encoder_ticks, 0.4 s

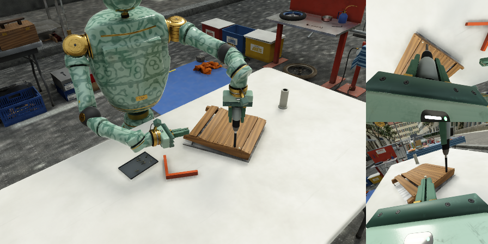R joints 43 8 -38 69 125 -69 117, 520 82 142, 0 99 -11, 100 0 0, 2. L joints 83 30 -61 63 114 -127 43, 615 265 201, -1 -1 -100, -50 -87 1, 36. Torso joints 304. Base. Camera 1468 -292 893, -77 30 -57, 40 92 -6
2532,2135,1613,2831,3468,1261,3374,2,2994,2385,1349,2764,3345,599,2539,36,304,0,0,2048

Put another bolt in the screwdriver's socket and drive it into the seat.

2531,2134,1613,2830,3468,1261,3373,0,2998,2386,1347,2766,3347,596,2543,26,305,0,0,2048
